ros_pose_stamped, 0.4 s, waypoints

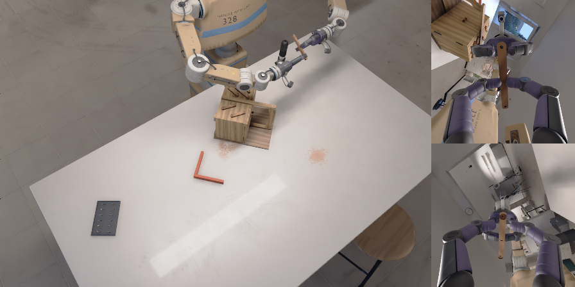R 478 56 1041, 3 100 1, -50 2 -86, 22, tips 0 -20 130, 0 19 131. L 438 62 1065, -1 -100 0, 50 -1 87, 7, tips 0 13 129, 0 -11 130. Base. Camera 1189 -945 2135, -44 33 -84, 59 81 0
right_pose: {position: {x: 0.4778, y: 0.0558, z: 1.0415}, orientation: {x: -0.676, y: 0.192, z: 0.177, w: 0.689}}
right_gripper: {position: 0.0220}
right_thumb: {thumb_x: 0.0000, thumb_y: -0.0197, thumb_z: 0.1302}
right_index: {index_x: 0.0000, index_y: 0.0189, index_z: 0.1306}
left_pose: {position: {x: 0.4381, y: 0.0617, z: 1.0651}, orientation: {x: 0.686, y: 0.178, z: -0.187, w: 0.681}}
left_gripper: {position: 0.0069}
left_thumb: {thumb_x: 0.0000, thumb_y: 0.0129, thumb_z: 0.1291}
left_index: {index_x: 0.0000, index_y: -0.0106, index_z: 0.1296}
base: {forward: 0.0000, left: 0.0000, turn_left: 0.000}

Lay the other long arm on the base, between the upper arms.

right_pose: {position: {x: 0.4769, y: 0.0736, z: 1.0430}, orientation: {x: -0.673, y: 0.197, z: 0.175, w: 0.691}}
right_thumb: {thumb_x: 0.0000, thumb_y: -0.0197, thumb_z: 0.1301}
right_index: {index_x: 0.0000, index_y: 0.0189, index_z: 0.1305}
left_pose: {position: {x: 0.4383, y: 0.0618, z: 1.0651}, orientation: {x: 0.686, y: 0.178, z: -0.187, w: 0.680}}
left_gripper: {position: 0.0000}
left_thumb: {thumb_x: 0.0000, thumb_y: 0.0054, thumb_z: 0.1254}
left_index: {index_x: 0.0000, index_y: 0.0012, index_z: 0.1232}
